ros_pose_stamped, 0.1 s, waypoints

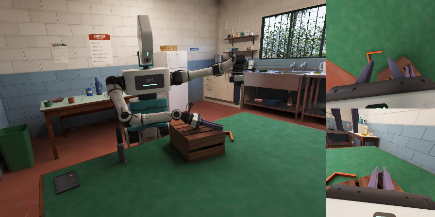R 541 290 156, 49 83 -28, 86 -51 0, 14. L 459 460 268, 0 0 -100, 86 -50 0, 53. Base. Camera 1371 -314 555, -92 30 -26, 32 95 -5
right_pose: {position: {x: 0.5407, y: 0.2904, z: 0.1563}, orientation: {x: -0.694, y: -0.397, z: -0.521, w: 0.298}}
right_gripper: {position: 0.0140}
left_pose: {position: {x: 0.4594, y: 0.4602, z: 0.2683}, orientation: {x: 0.867, y: 0.499, z: 0.000, w: 0.000}}
left_gripper: {position: 0.0526}
base: {forward: 0.0000, left: 0.0000, turn_left: 0.000}

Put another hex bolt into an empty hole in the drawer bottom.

right_pose: {position: {x: 0.5496, y: 0.2858, z: 0.2038}, orientation: {x: -0.695, y: -0.397, z: -0.521, w: 0.294}}
right_gripper: {position: 0.0180}
left_pose: {position: {x: 0.4594, y: 0.4602, z: 0.2686}, orientation: {x: 0.865, y: 0.502, z: 0.001, w: 0.000}}
base: {forward: 0.0004, left: 0.0000, turn_left: 0.001}
